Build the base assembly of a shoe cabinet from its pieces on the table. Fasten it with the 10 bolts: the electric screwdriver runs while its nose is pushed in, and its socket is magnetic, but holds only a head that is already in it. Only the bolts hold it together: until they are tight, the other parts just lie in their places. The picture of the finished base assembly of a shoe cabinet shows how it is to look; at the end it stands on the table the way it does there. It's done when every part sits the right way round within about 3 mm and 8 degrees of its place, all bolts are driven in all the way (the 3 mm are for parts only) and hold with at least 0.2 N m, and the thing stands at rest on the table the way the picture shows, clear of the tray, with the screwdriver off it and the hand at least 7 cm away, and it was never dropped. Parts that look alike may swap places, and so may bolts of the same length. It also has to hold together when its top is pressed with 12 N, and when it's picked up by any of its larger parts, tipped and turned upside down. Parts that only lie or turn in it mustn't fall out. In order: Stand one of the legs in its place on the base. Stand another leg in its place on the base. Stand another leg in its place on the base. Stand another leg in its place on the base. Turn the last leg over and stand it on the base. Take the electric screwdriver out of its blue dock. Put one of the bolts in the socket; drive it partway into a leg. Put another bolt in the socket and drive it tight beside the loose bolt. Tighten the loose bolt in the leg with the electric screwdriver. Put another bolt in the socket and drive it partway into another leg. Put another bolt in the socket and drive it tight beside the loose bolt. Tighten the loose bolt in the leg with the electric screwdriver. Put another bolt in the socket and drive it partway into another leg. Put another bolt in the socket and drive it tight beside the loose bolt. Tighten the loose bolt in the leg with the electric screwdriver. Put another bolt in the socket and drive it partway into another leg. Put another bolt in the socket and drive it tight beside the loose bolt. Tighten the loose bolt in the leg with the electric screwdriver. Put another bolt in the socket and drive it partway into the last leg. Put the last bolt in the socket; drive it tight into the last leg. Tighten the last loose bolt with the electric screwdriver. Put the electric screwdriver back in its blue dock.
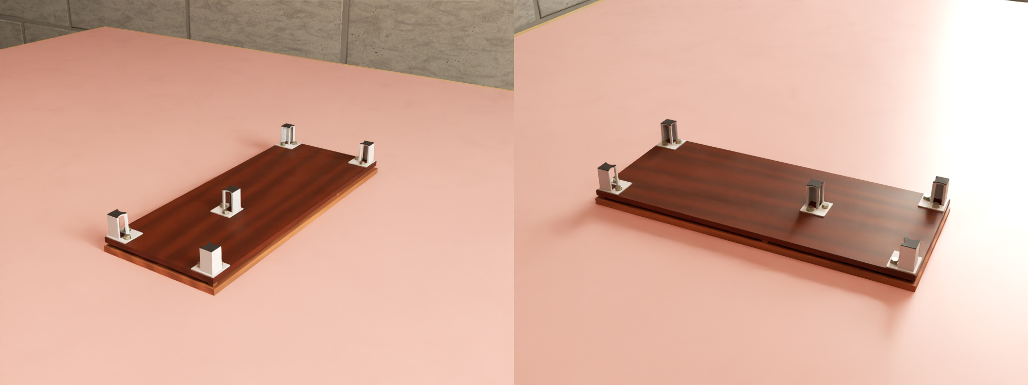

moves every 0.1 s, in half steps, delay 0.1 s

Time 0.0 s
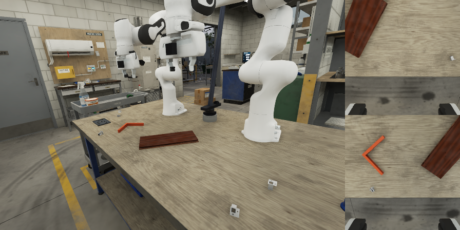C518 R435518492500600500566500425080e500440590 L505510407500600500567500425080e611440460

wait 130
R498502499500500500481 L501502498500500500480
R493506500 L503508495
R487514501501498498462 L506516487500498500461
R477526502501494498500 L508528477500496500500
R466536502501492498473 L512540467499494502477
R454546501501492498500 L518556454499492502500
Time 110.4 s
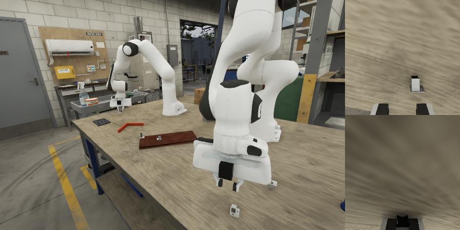C518 R369602624498587451600500497012e426467595 L530589347494599489588500452030e577455415

R498484503520522499500
R499486502530532493500
R500490504540540490500e514484442
R499492502542546487500
R501494503544548483500
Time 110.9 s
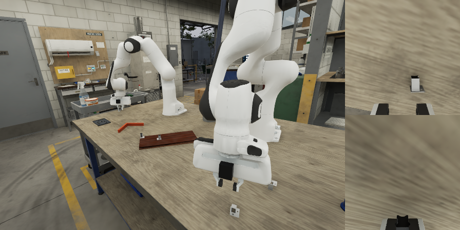C518 R369598625493596474595499470012e431462584 L530589347494599489588500452030e577455415

R501494503543546478500
R502496501542546475500 L500500500
R501496506540546471500e489544395
R501498503538544467500
R502496504537542465500
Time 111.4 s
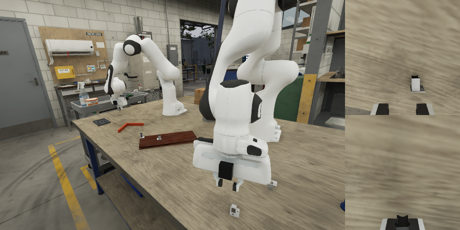C518 R370597625511599509573498432012e429470561 L530589347494599489588500452030e577455415

R503496502535542461500
R504498500533542457500
R506500502528542454500
R506498502523542453500e456582502
R505498503519542453500
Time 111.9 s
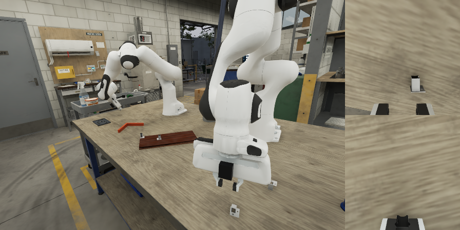C518 R370597625548585523545499411012e423486551 L530589347494599489588500452030e577455415

R504500498512536455500
R503504499508530462500
R501508498505520474500
R503510499503512485500
R501510498500506493500
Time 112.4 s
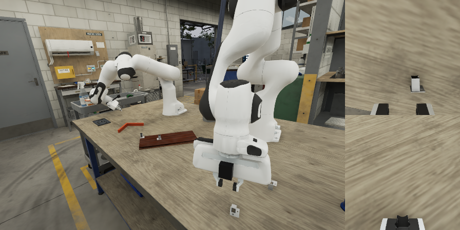C518 R371597625579560513516500401012e413503560 L530589347494599489588500452030e577455415

R500510500
R497508501
R496508500
R496506500
R493506500
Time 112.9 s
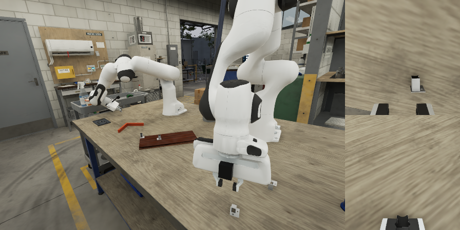C518 R371599625580558511514500401012e412505562 L530589347494599489588500452030e577455415

R493506500
R493506500
R496504500
R496502500
R496502500
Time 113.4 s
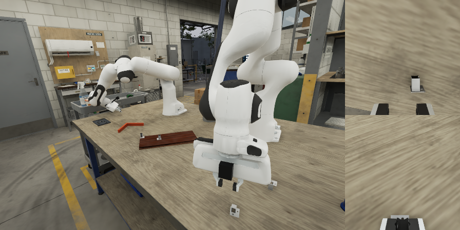C518 R369600625581558511514500401012e411507563 L530589347494599489588500452030e577455415

hold
R497502501
hold
hold
hold
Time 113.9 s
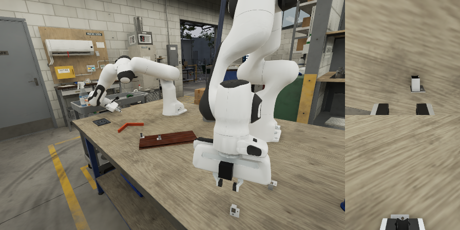C518 R369600625581558511514500401012e411507564 L530589347494599489588500452030e577455415

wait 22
R500500500500500500518
hold
hold
hold
R500500500500500504500
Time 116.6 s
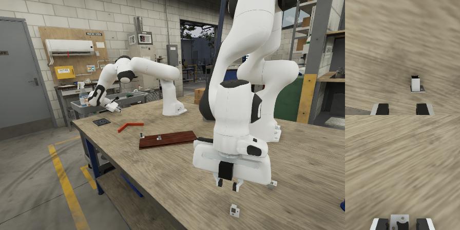C518 R368601625580558511514500401030e411507564 L530589347494599489588500452030e577455415

R500500500498500511500
R500500500496500521500
R501502498495500533500e522454469
R501502498494500546500
R498504499492500557500
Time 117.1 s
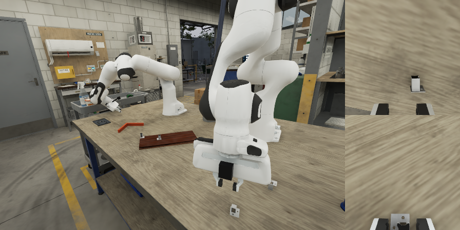C518 R369601625569572509514499401030e415498558 L530589347494599489588500452030e577455415

R497502501491500566500
R499502497491500568500e546420484
R501500498492500564500
R502500501495500556500
R500500500496500543500
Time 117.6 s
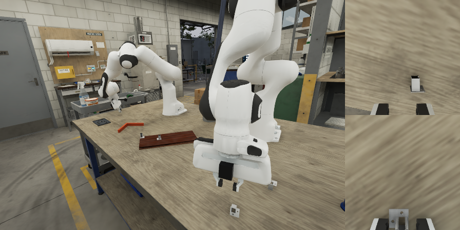C518 R368602625525597502514498401030e423481556 L530589347494599490588500452030e577455415

R500498500498500529500
R500498500498500518500
hold
hold
R500502500500500500500
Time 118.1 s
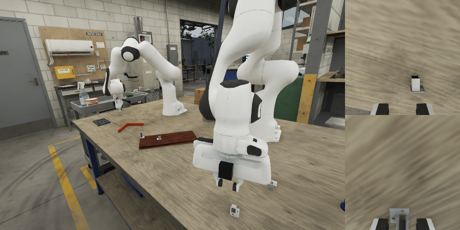C518 R369601625501600499515499401030e427474560 L530589347494599489588500452030e577455415

hold
hold
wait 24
R498500499
R496500500
R496500500500502500500
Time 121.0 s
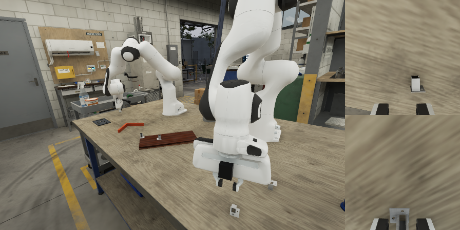C518 R368601625501600500515499401030e427474560 L530589347494599489588500452030e577455415

R496500500
R496500500
R494500498501500503500
hold
hold
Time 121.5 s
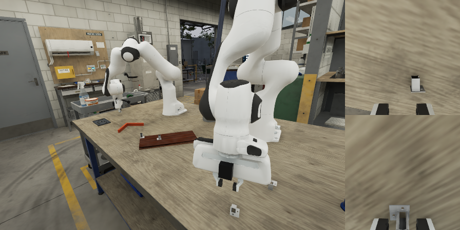C518 R367602625499600500514500401030e426474560 L530589347494599489588500452030e577455415

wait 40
R500500500500500500495
hold
R500500500500500500495
R500500500500500500495
hold
R500500500500500500495
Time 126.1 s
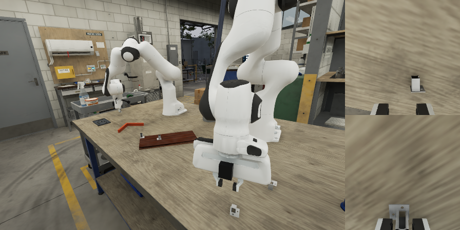C518 R367602625499600500514500401022e426474560 L530589347494599489588500452030e577455415

hold
R500500500500500500495
hold
R500500500500500500496
hold
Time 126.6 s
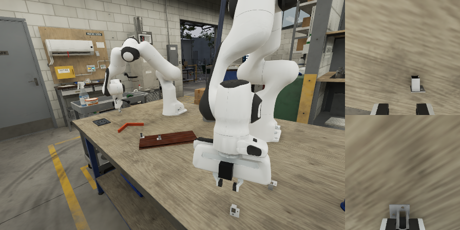C518 R367602625499600500514500401013e426474560 L530589347494599489588500452030e577455415

hold
R500496500
R500488500
R502480494
R508472481
R516468465
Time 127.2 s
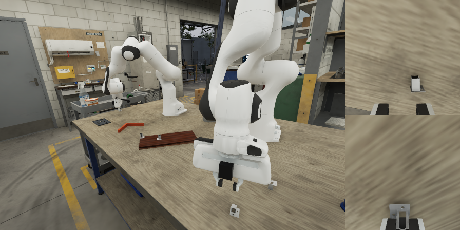C518 R368598623499600500514500401012e429471560 L530589347494599489588500452030e577455415

R522470448e542470472
R528478430
R537488414
R542494406499500497500
R545494398
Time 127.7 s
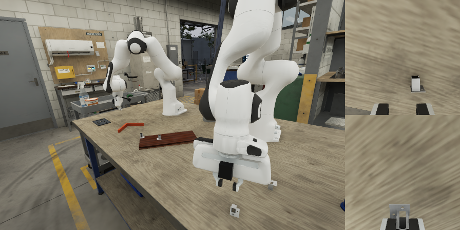C518 R376593604499600500513500401012e443462553 L530589347494599490588500452030e577455415

R544492395e563472472
R544496395
R546498396
R546498396
R545496393e559482486
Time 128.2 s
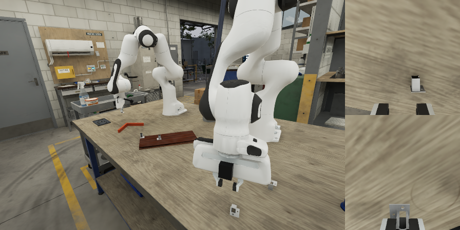C518 R388591577500600500513500401012e459455548 L530589347494599490588500452030e577455415

R546498392
R546496392
R545496393
R545496398e553494489
R545494398
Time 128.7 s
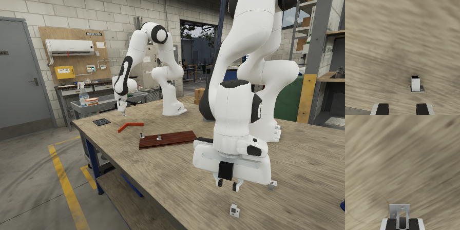C518 R400590549500600500513500401012e473452546 L530589347494599490588500452030e577455415

R546494399
R546496399
R546498399
R546500399e546510480
R546500399
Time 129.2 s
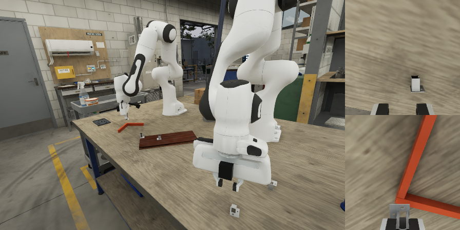C518 R413589523500600500513500401012e486453542 L530589347494599489588500452030e577455415

R546496399
R544494400
R546494399
R546494396e540520478
R544494395
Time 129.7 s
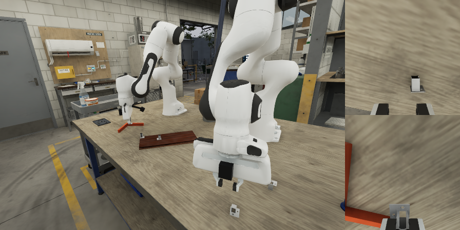C518 R424588499500600500513500401012e494456539 L530589347494599489588500452030e577455415

R543494397
R543494397
R547496395
R547496395e529534474
R546496396
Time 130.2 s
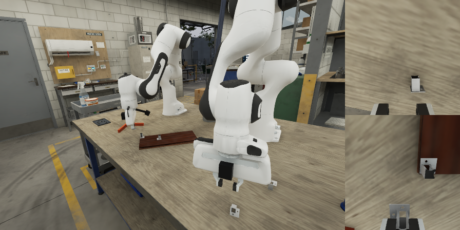C518 R437587468500600500513500401012e505464531 L530589347494599489588500452030e577455415

R545496398498500499500
R540500405
R535506413
R527510429e509538472
R521514449
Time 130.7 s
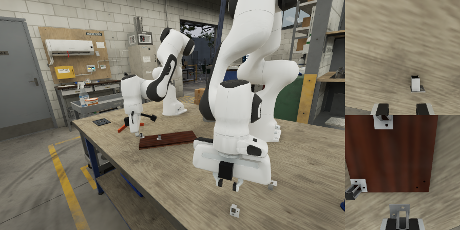C518 R447587446501600500513500401012e508472525 L530589347494599489588500452030e577455415

R513514468
R504514483
R499512494
R498506499500500500500
hold
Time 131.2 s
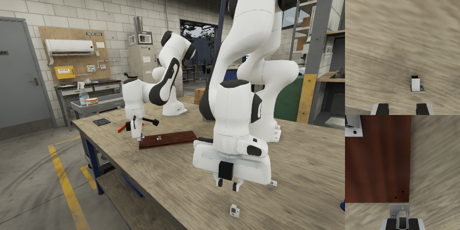C518 R449591440501600500513499401012e509478521 L530589347494599489588500452030e577455415

hold
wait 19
R500502500
R502516501
R504540500499500502500
R506546502
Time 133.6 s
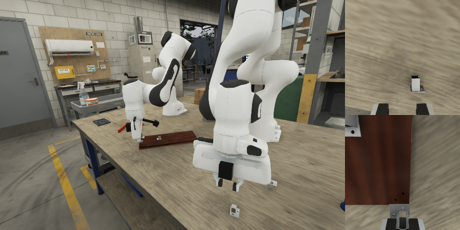C518 R450593440501600500513500401012e509478521 L530589347494599489588500452030e577455415

R503528499
hold
R500502500
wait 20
R502502501500500500514
hold
hold
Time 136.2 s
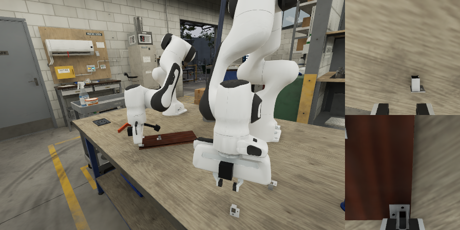C518 R450598440500600499513499401012e509481519 L530589347494599489588500452030e577455415

hold
hold
hold
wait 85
R500494500 L502506497496498502500
R499488502502500501508 L504514493492498505500
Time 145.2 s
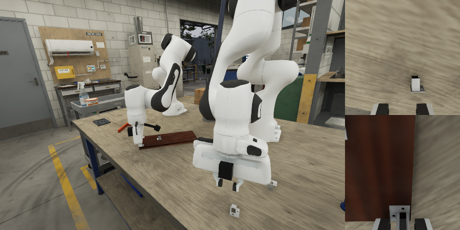C518 R450598440500600499513499401026e509481519 L530589347494599489588500452030e577455415

R499474502 L509524489486498507500
R497464505500500500526 L511532486479498510500
R492448512 L513540484477498514500
R488438523500500500508 L513544484477498514500
R481434540 L510540488482498510500
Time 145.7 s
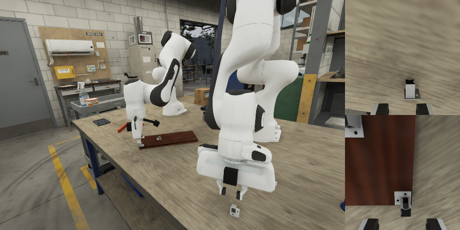C518 R449589442500600499513499401056e509474524 L533597344486596474589500454030e572462408

R469438556 L504530493487498506500
R462446570503500499500e492448545 L502520497
R458452583 L501512498
R458460590 L500506500
R462464592
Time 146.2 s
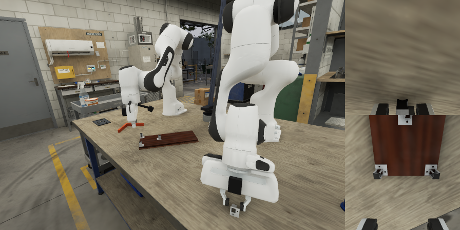C518 R442575457500600500514500401055e506462534 L534602342483593467589500455030e569467405

R469470596e483452563 L500502500
R471474600
R476482603
R479486603e484464568
R484490606
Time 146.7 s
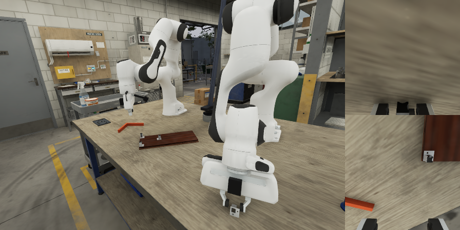C518 R433567483500600499513499401055e500448552 L534603342483593467589500455030e568467405

R486492610
R489492612
R493490607
R493490596
R496494580
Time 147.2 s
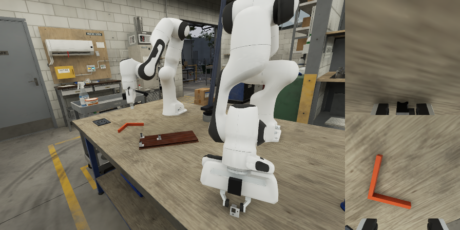C518 R429565513500600499514499401055e510445566 L534603342483593467589500455030e568467405

R496496562
R499498542
R499498523
R501500510
hold
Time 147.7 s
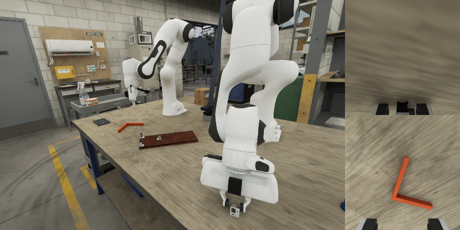C518 R429565525500600500513500401055e516447568 L534603342483593467589500455030e568467405

hold
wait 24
L500500500500500500496
hold
hold
L500500500500500500496
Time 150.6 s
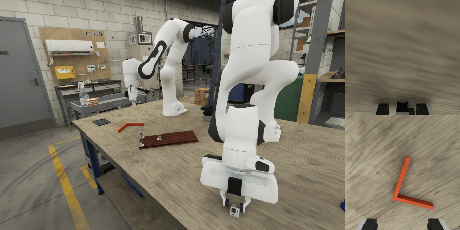C518 R429565526500600500513500401055e516447568 L534603343483593467589500455026e568467405

hold
L500500500500500500496
hold
L500500500500500500496
hold
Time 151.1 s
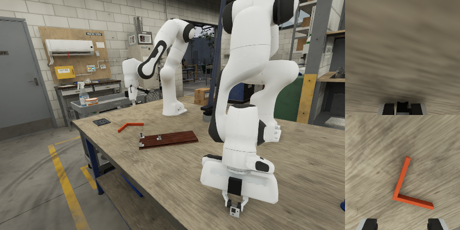C518 R429565526500600500513500401055e516447568 L534603343483593467589500455014e568467405

L500500500500500500496
hold
L500500500500500500497
hold
L500496500
L500490500504500498500
L502484501514500493500
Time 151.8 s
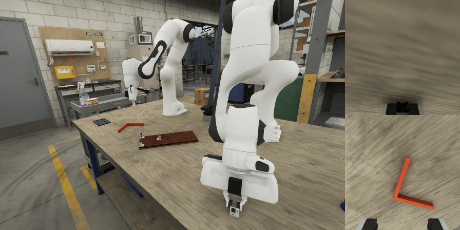C518 R429565526500600500513500401055e516447568 L534603343483593467589500455012e569467405

L502480501526500486500
L503480502539500480500
L501482506552500474500
L503484507559500471500
L503486507561500468500
